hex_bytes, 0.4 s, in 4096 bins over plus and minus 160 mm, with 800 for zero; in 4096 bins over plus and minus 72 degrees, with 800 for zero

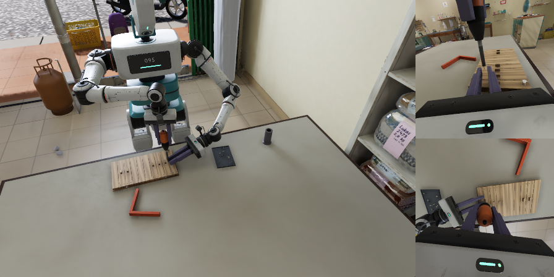R -209 809 899, 0 100 0, -100 0 -3, 38. L -198 943 906, -85 24 -47, -49 0 87, 17. Base. Camera 1761, -1 66 75, 100 2 0

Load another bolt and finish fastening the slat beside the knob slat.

800800800800800800C8E8008067E4800800800ECC800800800
